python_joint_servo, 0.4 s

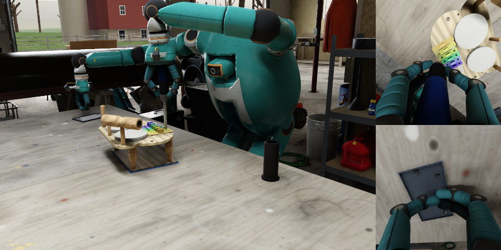R joints 56 73 -26 66 -104 90 -89, 525 -540 36, 0 0 -100, -2 -100 0, 0, tips 0 -5 128, 12 4 129, -12 5 130. L joints 107 57 -65 88 -83 101 10, 539 164 208, -5 1 -100, 69 -72 -4, 17, tips 0 18 145, 12 -18 146, -12 -14 147. Torso joints 415. Base. Camera 1105 1008 383, -59 -76 -26, -79 62 -3
right.servo_j([0.980, 1.273, -0.451, 1.153, -1.824, 1.577, -1.550])
right.gripper.move(0.000)
right.move_thumb(0.000, -0.005, 0.128)
right.move_index(0.012, 0.004, 0.129)
right.move_middle(-0.012, 0.005, 0.130)
left.servo_j([1.861, 0.999, -1.132, 1.537, -1.447, 1.760, 0.168])
left.gripper.move(0.017)
left.move_thumb(0.000, 0.018, 0.145)
left.move_index(0.012, -0.018, 0.146)
left.move_middle(-0.012, -0.014, 0.147)
torso.move(0.415)
base.move(0.000, 0.000, 0.000)

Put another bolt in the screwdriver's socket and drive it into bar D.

right.move_thumb(0.000, -0.005, 0.127)
right.move_index(0.012, 0.005, 0.129)
right.move_middle(-0.012, 0.004, 0.130)
left.servo_j([1.859, 1.000, -1.132, 1.545, -1.447, 1.759, 0.173])
left.gripper.move(0.002)
left.move_thumb(0.000, -0.008, 0.131)
left.move_index(0.012, 0.009, 0.133)
left.move_middle(-0.012, 0.000, 0.141)
